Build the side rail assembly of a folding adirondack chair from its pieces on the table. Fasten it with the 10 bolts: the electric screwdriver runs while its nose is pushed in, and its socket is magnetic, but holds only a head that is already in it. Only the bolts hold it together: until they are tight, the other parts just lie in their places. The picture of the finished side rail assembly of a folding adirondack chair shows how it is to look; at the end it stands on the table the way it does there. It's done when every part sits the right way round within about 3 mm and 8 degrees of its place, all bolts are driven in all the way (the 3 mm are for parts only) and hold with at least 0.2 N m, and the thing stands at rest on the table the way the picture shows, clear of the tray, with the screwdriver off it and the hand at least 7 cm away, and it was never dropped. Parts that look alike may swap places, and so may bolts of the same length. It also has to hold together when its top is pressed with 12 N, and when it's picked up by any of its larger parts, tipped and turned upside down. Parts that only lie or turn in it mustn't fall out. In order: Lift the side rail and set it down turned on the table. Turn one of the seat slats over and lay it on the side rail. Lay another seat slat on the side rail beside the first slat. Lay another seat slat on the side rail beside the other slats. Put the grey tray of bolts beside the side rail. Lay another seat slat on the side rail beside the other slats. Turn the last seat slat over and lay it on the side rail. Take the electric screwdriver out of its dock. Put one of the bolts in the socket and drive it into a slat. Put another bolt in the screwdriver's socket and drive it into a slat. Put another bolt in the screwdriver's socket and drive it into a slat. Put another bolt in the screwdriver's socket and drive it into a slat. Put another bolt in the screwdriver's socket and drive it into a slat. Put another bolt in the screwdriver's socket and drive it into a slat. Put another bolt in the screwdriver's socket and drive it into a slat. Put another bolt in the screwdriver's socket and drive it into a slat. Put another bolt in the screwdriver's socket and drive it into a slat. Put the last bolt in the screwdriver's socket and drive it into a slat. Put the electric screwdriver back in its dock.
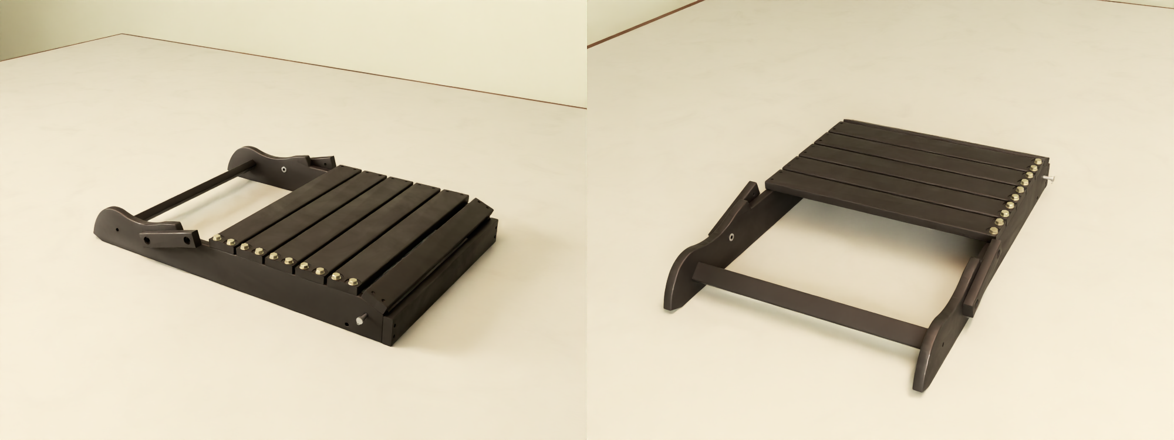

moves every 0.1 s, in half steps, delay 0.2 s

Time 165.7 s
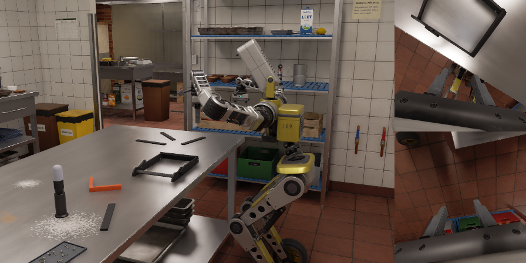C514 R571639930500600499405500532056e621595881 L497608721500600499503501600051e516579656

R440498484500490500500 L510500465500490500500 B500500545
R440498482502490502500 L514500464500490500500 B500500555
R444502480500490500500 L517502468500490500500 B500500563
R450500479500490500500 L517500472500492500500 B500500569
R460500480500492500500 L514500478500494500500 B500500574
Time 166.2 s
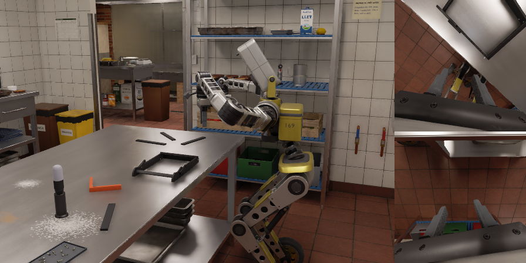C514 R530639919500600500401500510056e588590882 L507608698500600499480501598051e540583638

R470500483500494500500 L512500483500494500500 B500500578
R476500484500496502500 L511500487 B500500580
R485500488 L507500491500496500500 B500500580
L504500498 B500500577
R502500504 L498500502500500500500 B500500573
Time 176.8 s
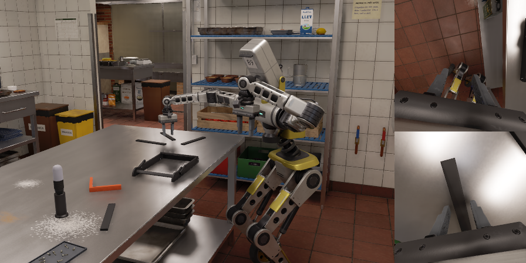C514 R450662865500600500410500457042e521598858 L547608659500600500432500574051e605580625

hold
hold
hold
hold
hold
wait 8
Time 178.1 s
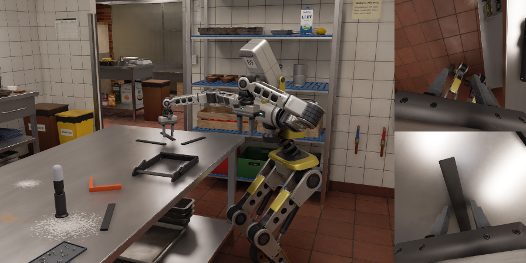C514 R450664865500600500410500457042e521598858 L547608659500600500432500574051e605580625

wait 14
R500500500500498500495
hold
R500500500500500500500
hold
hold
R500500500500500500495
hold
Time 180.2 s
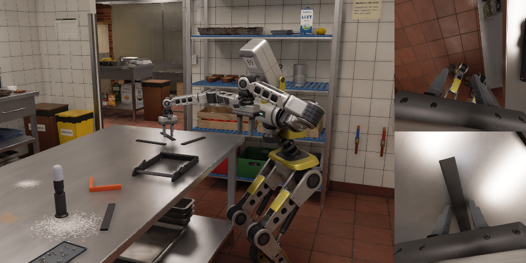C514 R450664865500600500410500457037e521598858 L547608659500600500432500574051e605580625

R500500500500500500495
hold
R500500500500500500495
hold
hold
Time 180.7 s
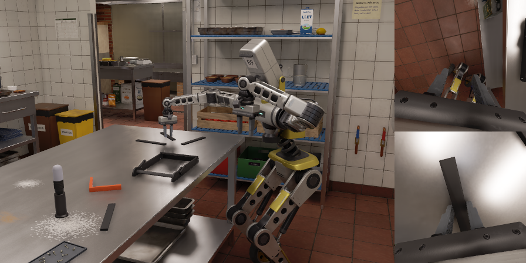C514 R450664865500600500410500457025e521598858 L547608659500600500432500574051e605580625

hold
R500500500500500500495
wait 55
L500500500500500500505
R500496502 L494500505504500502500
R500490500 L489500509511500505500
R500478496498502500500 L478502516521500510500
R503466490498504498500 L468502524532500513500
R506458477496508496500 L457500535544500517500
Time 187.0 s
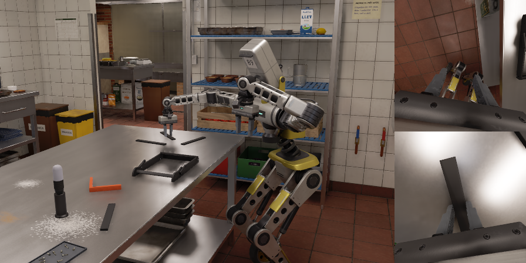C514 R450661865500600499410500457025e522598858 L545608661496600508432492573056e605581624

R508456461491514493500 L446498544555500522500
R514458440485520490500 L439496551563500527500
R518460422483526488500 L434494555570500531500
R522466407478532486500 L432490556572500531500e510536495
R523474397476534482500e500490498 L431486552572500531500
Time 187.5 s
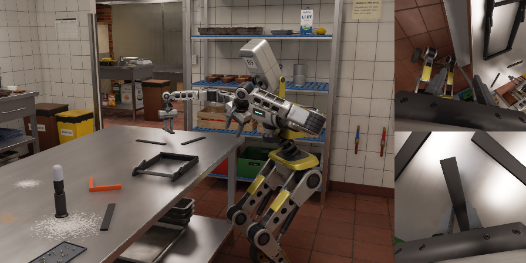C514 R453650852506599489404502471025e522596858 L531608673478580555439444557056e607589622

R525478395476536480500 L431488548572500531500
R525474393476536478500 L434492543570500531500
R529476394477536476500 L446502538561500528500
R529474392477534474500 L457504531553498523500
R529474394479532472500 L470506521540498516500
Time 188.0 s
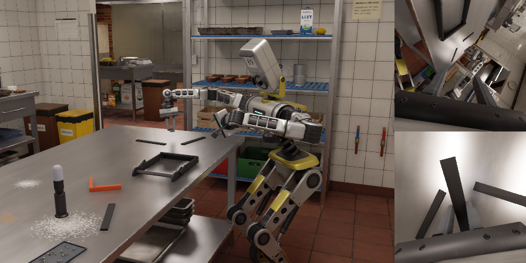C514 R459644825515593466401517501025e522595858 L514605685464525590459409509056e604599621

R527474397481530470500 L477508514527498511500
R525476397482530468500e485490488 L487506509517500508500
R525476397482530466500 Le494512501
R525476395482528466500e482492482 L500500502502500502500
R523476395482526466500
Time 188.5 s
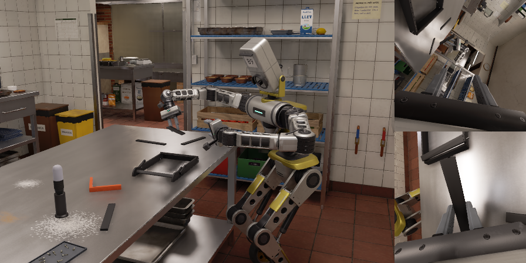C514 R466637797527579445414545523025e518594855 L509607689463500593469406487056e600607622

R523468391482528466500
R525472393484528463500
R525472395484526463500 L500502500
R525474395484524463500
R527474395484524462500e479496476
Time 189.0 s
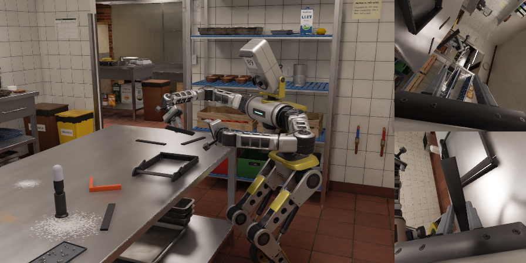C514 R473630769534559427440574532025e513593850 L509607689462500593469406487056e600607622

R525472395484522460500
R523468397486518459500
R519468397486516459500
R519468397485514457500
R519470399487512455500
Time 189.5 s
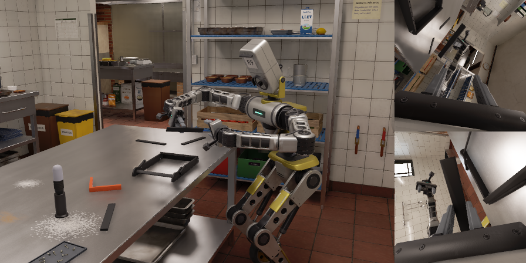C514 R479622741537535414477593529025e507593841 L509607689462500593469406487056e600607622

R520470401487510455500e468508445
R520472403487508457500
R519478413488506463500
R514482426491504469500
R510486445493504475500
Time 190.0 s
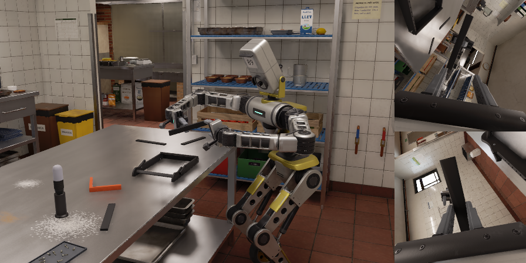C514 R485614715540510409517597518025e498596827 L509607689462500593469406487056e600607622

R508490461494504483500
R506494479495502490500
R503498490498502496500
R502500498
hold
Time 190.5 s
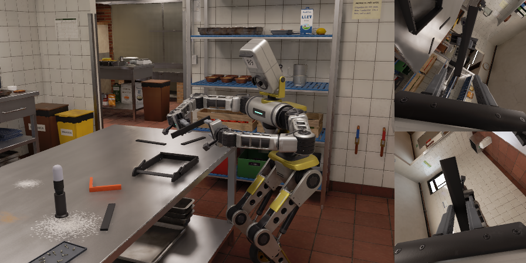C514 R487612706538500407531594513025e496600821 L509607689462500593469406487056e600607622

hold
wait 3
R498500502 L498500502 B500500493
R494500515500504500500 L491500513500504500500 B500500478
R486500536500508500500 L481500530500510500500 B500500460
R481500552500512500500 L475500545500514500500 B500500446
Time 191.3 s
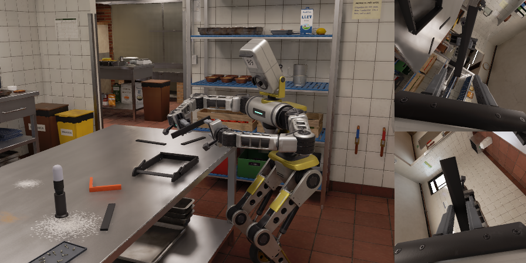C514 R486612708536500407531594513025e498600825 L508607690464500593468406487056e595607622

R486500554500512500500 L477500545500512500500 B500500440
R492500539500508500500 L485500532500508500500 B500500441
R498500514 L495500511 B500500450
R502500486500496500500e491494487 L503500488500496500500 B500500466
R503500457500490500500 L510500465500490500500 B500500486
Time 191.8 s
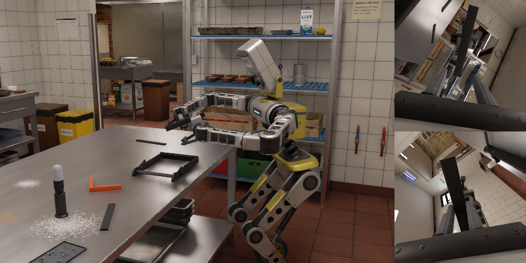C514 R478612743508500400534594503025e521600853 L494607720493500600466406497056e559609631

R506498441500488500500 L517500448500486500500
R506500445500488498500 L515500450500488500500
R505500467 L511498471500492500500
R501500486500498500500 L505500489
hold
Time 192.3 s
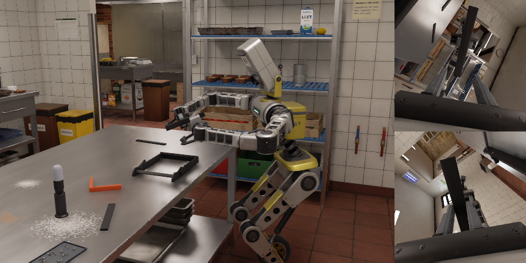C514 R479612737513500401534594505025e517600846 L495607715488500599466406496056e567608627

hold
hold
R502500500 L500500500
hold
R500500500
hold
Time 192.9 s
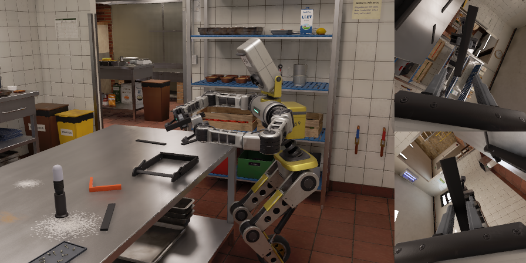C514 R479612736513500401534594505025e517600845 L496607714487500599466406495056e567608627

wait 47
L500500502500500500487
L499500508
L496500521
L494500539
L490502557
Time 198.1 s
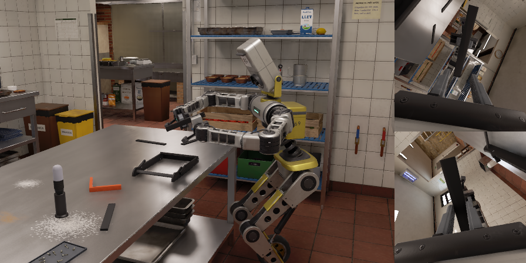C514 R479612736513500401534594505025e517600845 L495607716487500599466406495043e566608627

L489502568
L489502570
L490500559
L493498547
L495498533
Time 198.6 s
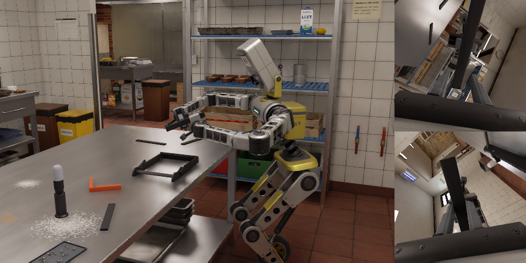C514 R479612736513500401534594505025e517600845 L493607732487500599466406496043e556610632

L496498521
L497500510
L497500506
hold
L500500500502500500500
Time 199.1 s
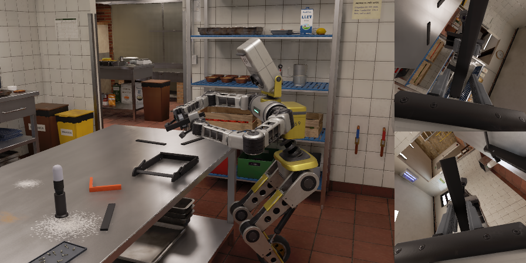C514 R479612736513500401534594505025e517600845 L492607738487500599466406495043e552610635

hold
hold
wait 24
L500500500500500500495
hold
hold
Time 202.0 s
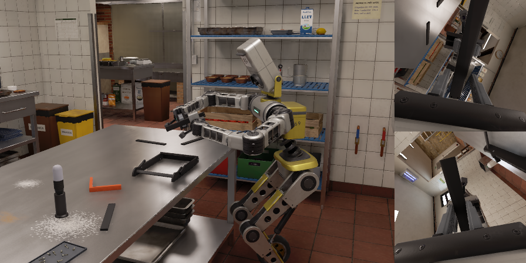C514 R479612736513500401534594505025e517600845 L492607738487499599466406495043e552611635

L500500500500500500495
hold
L500500500500500500495
hold
L500500500500500500495
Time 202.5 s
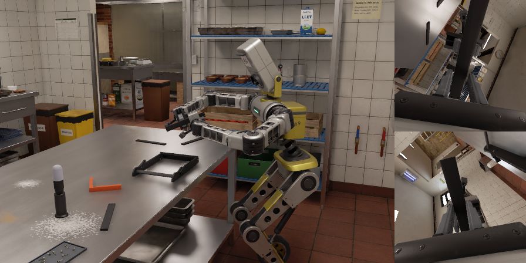C514 R479612736513500401534594505025e517600845 L492607738487499599466406495027e552611635

hold
hold
L500500500500500500495
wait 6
R500500500500500500525
hold
hold
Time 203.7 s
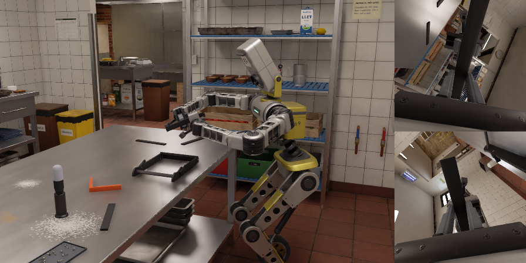C514 R479612736513500401534594505030e517600845 L492607738487499599466406495025e552611635

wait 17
R498500504
R499500510
R498500522502500504500
R499498532503498510500
R502496542506496521500 L500502500496500500500
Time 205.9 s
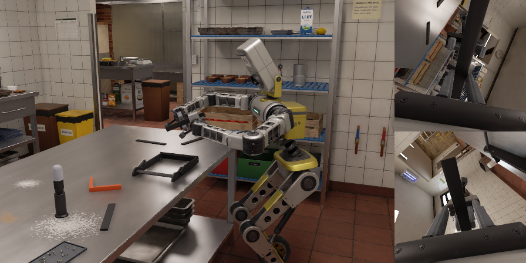C514 R479612738513501401533594505050e518599847 L492607738487499599466406495025e552611635

R505494548509496531500 L498506500492500503500
R511490549515492545500 L494518503483504508500
R517490548518490556500 L492530503473508511500
R519490546521486568500 L488542501459512514500
R521492546524482572500 L486552501448516518500
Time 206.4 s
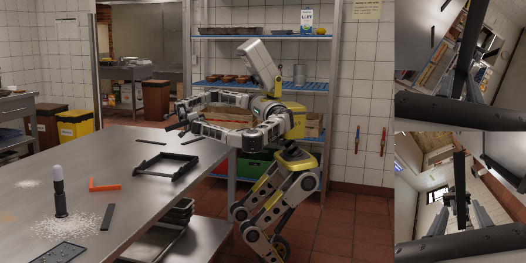C514 R481610750515517403500599517050e524594854 L491611738490510599471405507025e550607636

R523494546524476574500e526462521 L482564500438520521500
R525498546526472574500 L478570498432524523500
R527500545526468570500 L477572494430530524500
R525502548525464568500 L477572490430532522500
R525504550525458566500 L477568488432534519500
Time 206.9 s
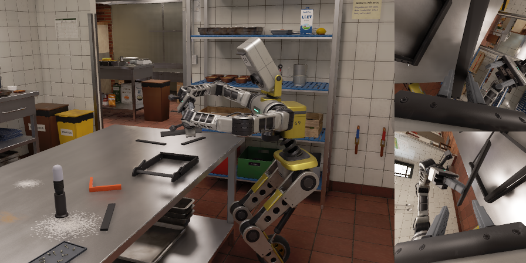C514 R487609763514548414435570528050e531586860 L486628738502561579496421561025e539592646

R526504552527454562500 L477566488433534517500
R524504554526450558500 L479558490439532513500e459464589
R524502552526446556500e517484506 L481546492449528510500
R526502552528444551500 L487532495462522506500
R526502552529442549500 L492522497472516503500
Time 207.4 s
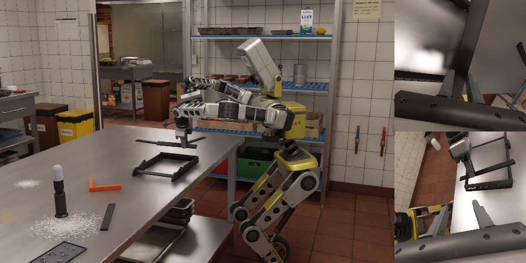C514 R494610776512575434401517501050e536583863 L480644735508594532528467590025e528582668

R524504552529438543500 L494514499484510502500
R524502554528434539500 L498508500492506501500
R524500552530432535500
R524498552531432531500e506486499
R523496550531430527500
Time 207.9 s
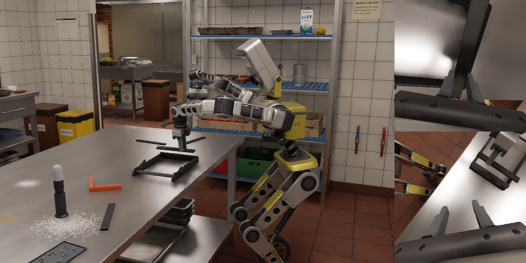C514 R500610790508593463417486446050e539581865 L479647734508598518537481591025e525582675

R524496552531430523500
R521496546528438517500
R516494538525446511500
R513494529519458508500
R510496521515470506500e506492501
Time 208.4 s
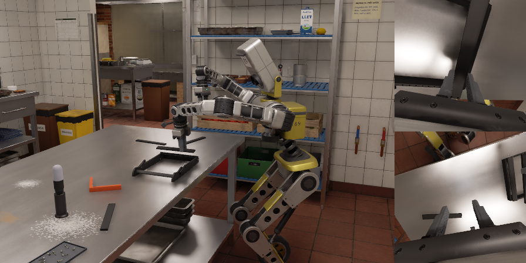C514 R506609803503600492464494407050e540579865 L479647735508598518536480591025e525582675

R505498513508482503500
R503500506504492502500
R500500502 L498500500
hold
hold
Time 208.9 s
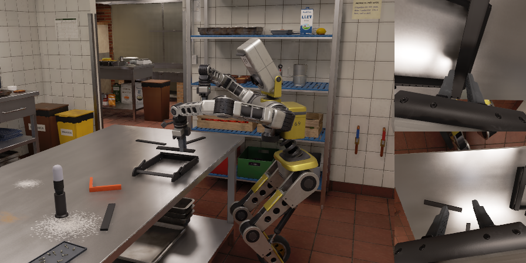C514 R508608806500600500479500402050e541578865 L479647734508598518536480591025e525582675

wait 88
L502502500
L504506500
L504512500
L506520497
L506524497
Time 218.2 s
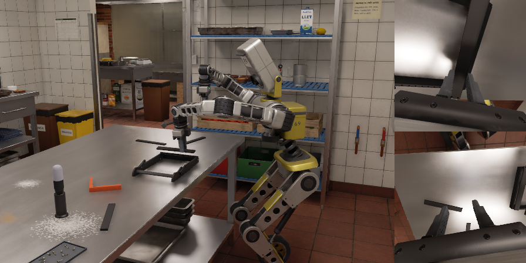C514 R507608806500600500479500402050e541578865 L479648734508598518536480591025e525582675

L506524497
L502520498
L500514498
L500508500
L500506500
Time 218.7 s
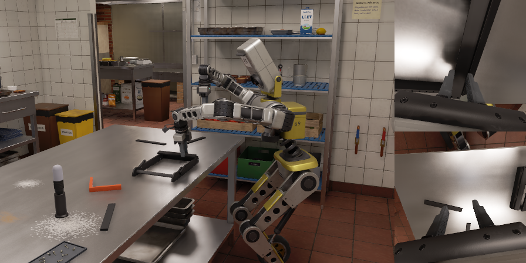C514 R507608806500600500479500402050e541578865 L480654734508598518536480591025e525585674

L500504502
L500502502
hold
hold
L500502500
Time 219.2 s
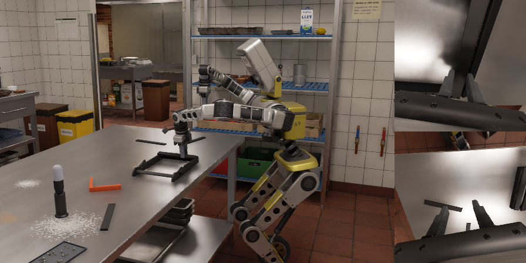C514 R508608806500600500479500402050e541578865 L480655734508598518536480591025e525585674

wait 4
L502502500500500500515
L502502500500500500508
L500500500500500500495
L498498500500500500497
hold
L500500500
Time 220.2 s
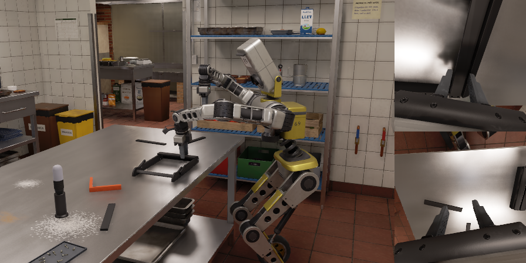C514 R507608806500600500479500402050e541578865 L480655734508598518537480591036e525585674

hold
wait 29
R500502502500502500506 L500498500
R496504504500508500500 L500492500
R493510509500518500500 L502482500
R487516513500530500500 L504470496500498500500
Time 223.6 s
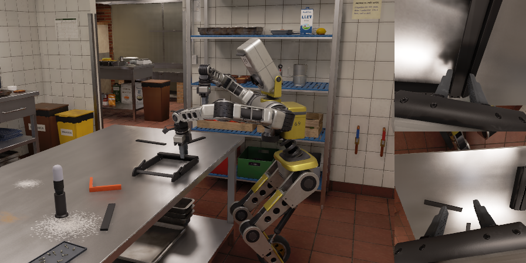C514 R507608806500600500478500403056e541578865 L480655734508598518537480591033e525585674

R484524518500544500500 L509460487498494498517e511470489
R478530524500558500500 L518452478498490498500
R473536529500570500500 L526446465496486498500
R469540533500580500500 L537444450494480499500
R468542536500584500500 L546446439494476499500
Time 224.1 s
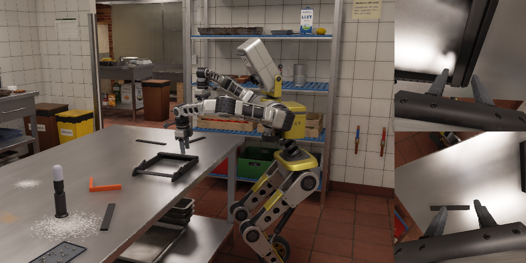C514 R503614811500600500442500418056e543582868 L483645731507598517532481593050e529577669

R467542534500586500500e511512509 L555450432492472497500e556456440
R467544532500586500500 L559452427492468497500
R467542534500586502500 L560454425492468497500
R465542534502584500500 L560454425492468499500e570470442
R465544534500582500500 L560454425492468499500
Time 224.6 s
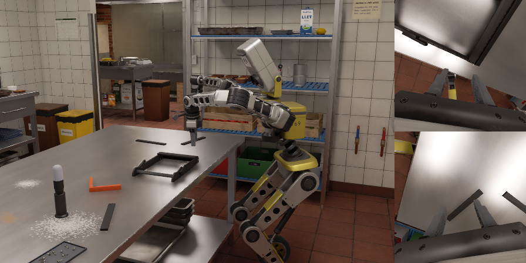C514 R495626820500600499402500483056e545586870 L496631713505599512507487599050e544567652

R467542532500578502500 L562452425492468499500
R471536527500568502500 L562454423492468497500e579488451
R476526523500554500500 L562456423492468499500
R484520518500540500500 L560458423492468499500
R489514511502526500500 L555462430492472499500
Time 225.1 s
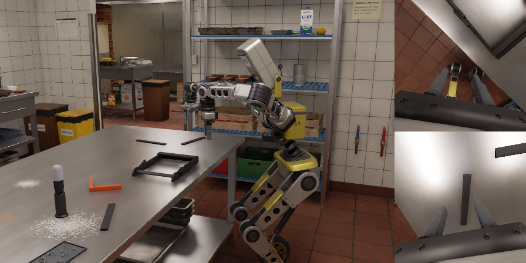C514 R486636828500600500413500550056e545589870 L512619693502600506478494597050e565563638

R492506505500514500500 L544466437492476499500
L533472448494480501500
R500500500 L526478461496484500500e537508486
L519486474496490500500
L509492487498494498500
